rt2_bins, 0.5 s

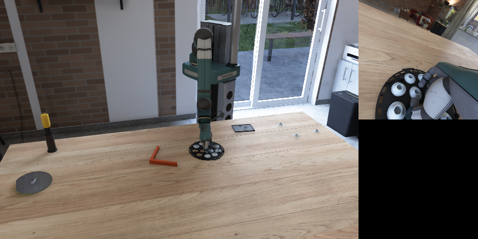R 473 496 2, -12 23 -97, 88 48 0, 17, tips 17 25 106, 17 69 107, 7 44 65. Base. Camera 1405 1344 803, -58 -68 -45, -75 66 -1

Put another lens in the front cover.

0 109 146 171 125 125 141 194 128 124 128 127 132 128 128 128 132 128 128 128
